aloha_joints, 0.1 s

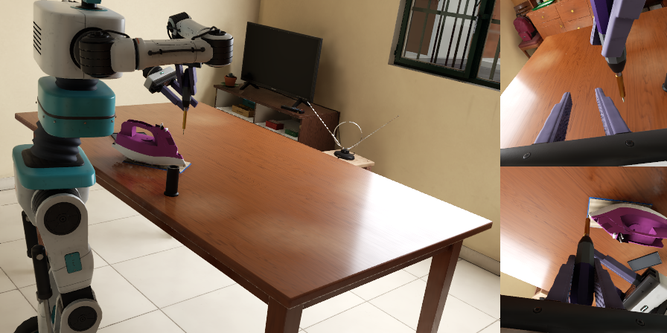R joints 96 4 -85 98 -104 75 -133, 439 147 302, 31 35 -88, -75 66 0, 29. L joints 111 82 -137 123 -64 9 -55, 471 204 232, 56 -66 -50, -82 -54 -21, 42. Torso joints 409. Base. Camera -276 -1712 726, 44 84 -32, 89 -43 12
[1.946, 1.424, -2.382, 2.149, -1.111, 0.164, -0.960, 0.33, 1.669, 0.077, -1.489, 1.706, -1.818, 1.305, -2.315, 0.23, 0.409, 0.000, 0.000, 0.000]

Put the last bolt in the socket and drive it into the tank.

[1.997, 1.410, -2.317, 2.043, -1.056, 0.404, -0.991, 0.33, 1.642, 0.010, -1.512, 1.612, -1.832, 1.267, -2.374, 0.15, 0.409, 0.000, 0.000, 0.000]
